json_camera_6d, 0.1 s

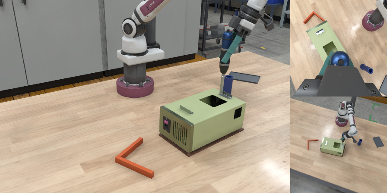R 266 -133 1016, -42 81 40, 1 -44 90, 33. Camera 583, 0 -90 -44
{"arm": {"position": [0.266, -0.133, 1.016], "rotation": [-0.909, -0.378, -0.173, 0.012, -0.440, 0.898], "gripper": 0.033}}

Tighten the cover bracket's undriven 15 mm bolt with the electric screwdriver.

{"arm": {"position": [0.265, -0.130, 1.018], "rotation": [-0.909, -0.378, -0.174, 0.012, -0.442, 0.897], "gripper": 0.000}}
